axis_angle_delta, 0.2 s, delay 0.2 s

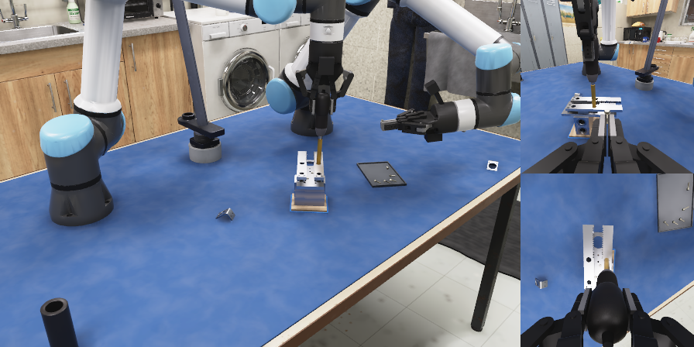R 414 60 252, 0 -1 -100, 71 71 -1, 35. L 511 210 188, -70 -70 -15, -71 71 0, 2. Camera 1120 -760 592, -68 59 -44, 66 75 -1

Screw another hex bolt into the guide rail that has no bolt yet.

right position: 0.0 0.0 -0.5; rotation: 0.35 -0.93 -0.13 0.3; gripper: 2.5
left position: -0.4 -0.3 -0.1; rotation: -0.86 0.21 -0.47 0.3; gripper: 0.0
